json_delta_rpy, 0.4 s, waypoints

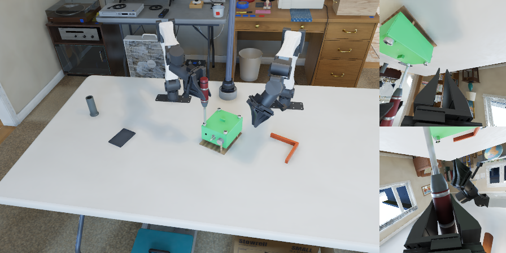R 399 -63 260, 49 84 -25, -86 50 0, 33. L 435 146 161, 32 -56 -76, 87 50 0, 14. Camera 1448 96 979, -75 -17 -64, -18 98 -5

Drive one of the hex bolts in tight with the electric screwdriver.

{"right": {"position": {"x": 0.1, "y": 0.1, "z": 0.0}, "rotation": {"roll": -0.1, "pitch": 0.0, "yaw": 0.0}, "grip": 0.31}, "left": {"position": {"x": 0.1, "y": -0.1, "z": -0.1}}}
